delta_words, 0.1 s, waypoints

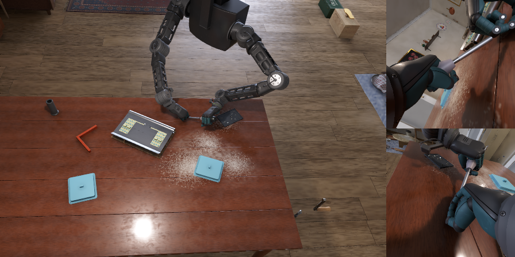R 47 1424 1146, 13 96 24, 88 0 -48, 0, tips 18 38 105, 20 51 107, 7 44 70, -10 40 62. L 190 1372 1022, -5 73 -68, 70 51 50, 0, tips 36 -63 103, 20 -35 72, 5 -34 71, -9 -31 65. Base. Camera 1419, 6 80 59, 100 -8 0

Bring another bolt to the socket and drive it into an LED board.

R up 13 tipaway 0 open 1t500501500i500499500m500500496r500501497 L left 1 tipaway 0t498499500i501490485m500488487r499488486 B500500500
